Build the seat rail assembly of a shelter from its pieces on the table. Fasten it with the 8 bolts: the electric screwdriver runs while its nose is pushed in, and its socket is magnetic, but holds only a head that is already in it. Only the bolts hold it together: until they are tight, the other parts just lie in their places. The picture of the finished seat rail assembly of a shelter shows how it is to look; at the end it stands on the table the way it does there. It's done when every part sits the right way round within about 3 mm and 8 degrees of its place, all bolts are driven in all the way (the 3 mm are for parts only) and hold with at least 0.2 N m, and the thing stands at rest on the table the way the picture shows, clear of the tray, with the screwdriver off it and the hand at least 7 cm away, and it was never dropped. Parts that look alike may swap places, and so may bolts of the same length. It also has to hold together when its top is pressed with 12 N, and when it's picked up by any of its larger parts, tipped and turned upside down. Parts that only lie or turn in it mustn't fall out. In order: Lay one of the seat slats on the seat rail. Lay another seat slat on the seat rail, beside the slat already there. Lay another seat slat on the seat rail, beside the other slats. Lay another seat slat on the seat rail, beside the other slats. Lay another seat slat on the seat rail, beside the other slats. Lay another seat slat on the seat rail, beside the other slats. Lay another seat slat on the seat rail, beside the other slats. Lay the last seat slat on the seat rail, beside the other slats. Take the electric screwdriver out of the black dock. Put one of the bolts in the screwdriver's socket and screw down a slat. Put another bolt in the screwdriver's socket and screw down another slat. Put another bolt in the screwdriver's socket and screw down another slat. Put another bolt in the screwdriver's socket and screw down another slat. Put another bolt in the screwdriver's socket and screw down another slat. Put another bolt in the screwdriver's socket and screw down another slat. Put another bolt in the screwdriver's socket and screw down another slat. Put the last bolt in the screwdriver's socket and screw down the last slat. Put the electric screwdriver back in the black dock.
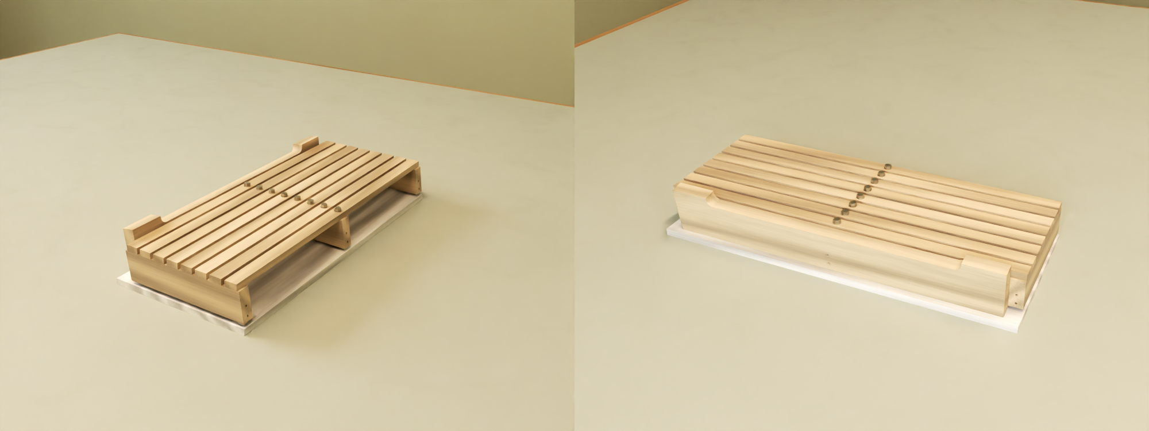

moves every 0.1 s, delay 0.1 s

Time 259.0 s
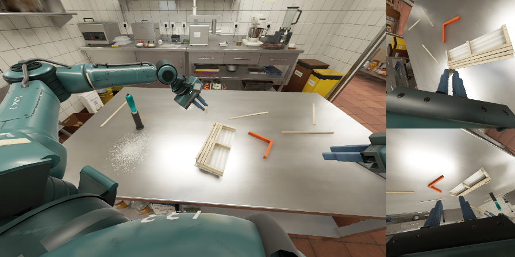C542 R598579309462573557415496448040e630544202 L514575365563575522440565453010e409532324 E526542

R478517532522477505500 L533476464485500489500
R478517531524479504500 L533475464485500489500
R477517530525480504500e491534527 L533476462484500490500
R478515530526481504500 L533476463484501491500e516494507
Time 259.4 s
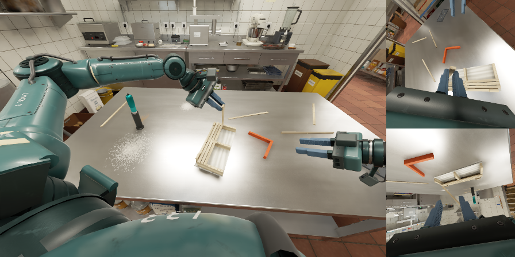C542 R588586323438550560436512424040e628555213 L528565350574567507450561438010e414531326 E526542

R478514531526483504500 L532478465484501491500
R477515531526486504500 L528480468485501492500
R477514528523489504500 L522484475488501494500
R478511524518492503500 L515488483493501496500
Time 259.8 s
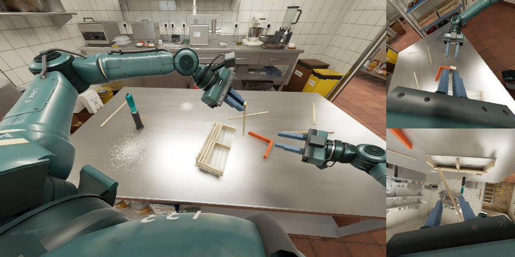C542 R579592335421524557453538420040e621571227 L541555335581558492456551426010e420529329 E526542

R481507518512495501500 L508494491496501498500
R486504512506498500500
R492501506 L500499500
hold
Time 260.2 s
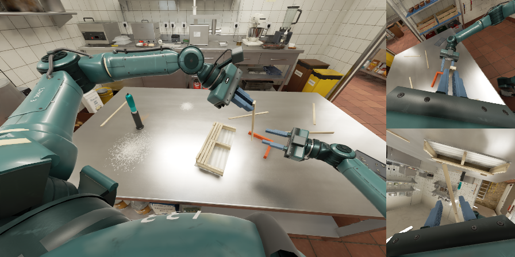C542 R572594342417513554458549424040e612580237 L544553332582555488457548424010e424529330 E526542

hold
hold
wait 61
R499500500500500500484
R498498499
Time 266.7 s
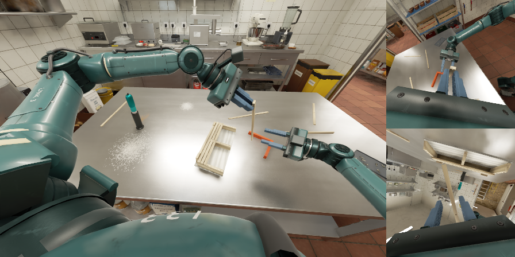C542 R571594342417514555457549424040e612580238 L544553332582555488457548424010e423529330 E526542

R496494498
R493488496499501499500
R490482495
R487477493499501499500
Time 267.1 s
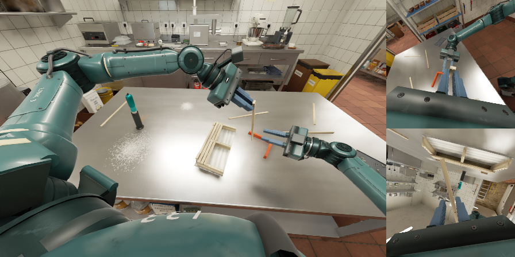C542 R569591341418515555457548424024e613579236 L544553332582555488457548424010e423529330 E526542

R484474492498501498500
R483476492498501498500
R484479494499501499500
R486485497499501499500
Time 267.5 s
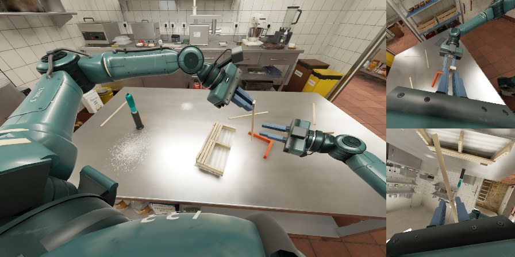C542 R563581338419518556457547423024e617575233 L544553332583555488457548424010e423529330 E526542

R488490500
R491496502
R493500504
R495500504
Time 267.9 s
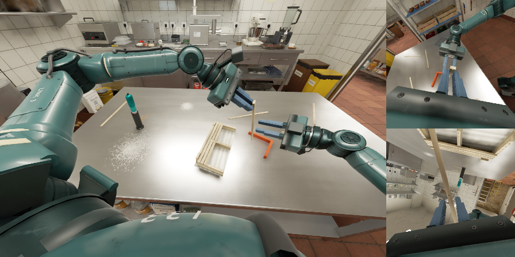C542 R558577338420519557457547423024e618573234 L544553332582555488457548424010e423529330 E526542

R496500503
hold
hold
R501500500500500500476
hold
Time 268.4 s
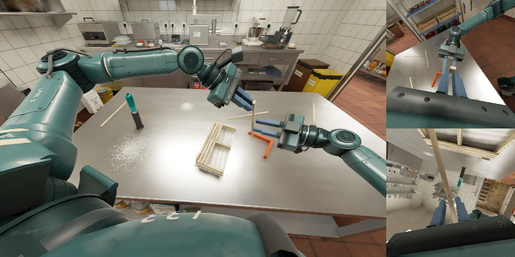C542 R556577339420519557457547423024e617573235 L544553332582555488457548424010e423529330 E526542

hold
hold
hold
hold
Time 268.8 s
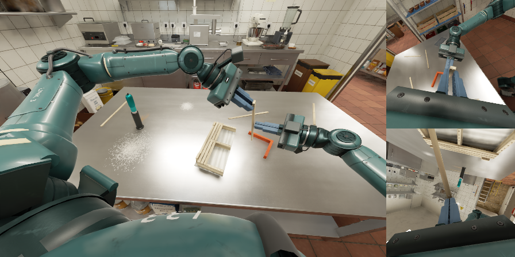C542 R557577339420519556457547423000e617573235 L544553332582555488457548424010e423529330 E526542

hold
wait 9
R500500500500500500526
hold
hold
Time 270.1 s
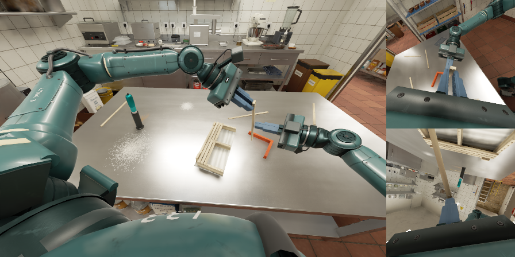C542 R557577339420519556457547423002e617573235 L544553332582555488457548424010e423529330 E526542

hold
hold
hold
R501500499500500500514
R502499498
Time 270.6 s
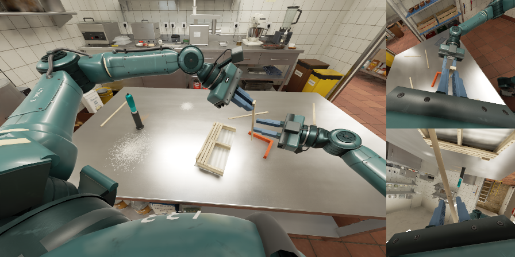C542 R557577339420519556457547423026e617573235 L544553332582555488457548424010e423529330 E526542

R506501497
R511505497
R516513500501499501500
R519522504502499502500
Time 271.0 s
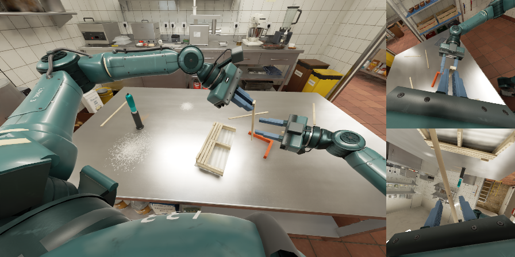C542 R559578338420519557457547423040e617574234 L544553332583555488457548424010e423529330 E526542

R520527506502499502500
R521529508502498502500e490512508
R517525508502498502500 Le500496499
R512518507
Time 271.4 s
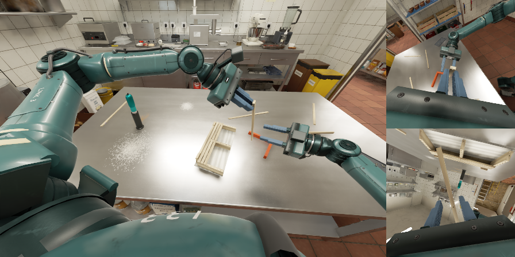C542 R568588341418515555457548423040e614579235 L544553332582555488457548424010e423529330 E526542

R507510504
hold
R500502500500500500500
hold
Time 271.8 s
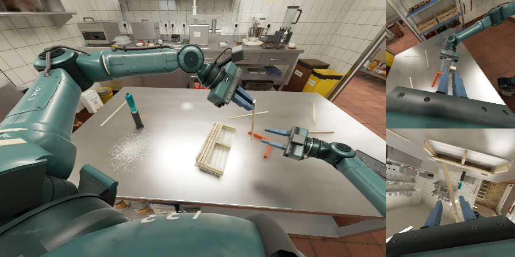C542 R571593342417514555457549424040e611581238 L544553332583555488457548424010e423527330 E526542

R500500500
hold
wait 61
R500499500500500500484
R498497499
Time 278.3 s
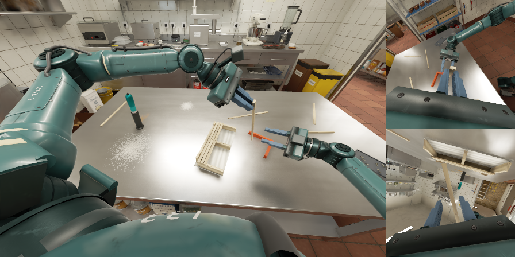C542 R571593342417514555458549424040e611581238 L544553332582555488457548424010e423527330 E526542

R496493498
R492488496499501499500
R488482495498501498500
R485477493498501498500
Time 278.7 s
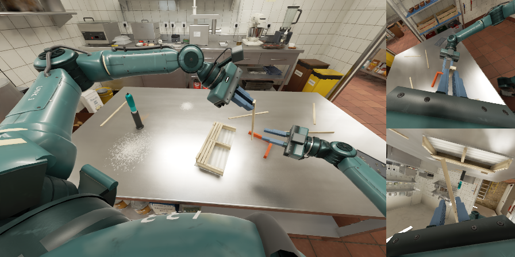C542 R570590342418514555457548424024e613580236 L544553332582555488457548424010e423527330 E526542

R484475493499502499500
R484477493499502499500e510486494
R484481495499501498500
R487486498
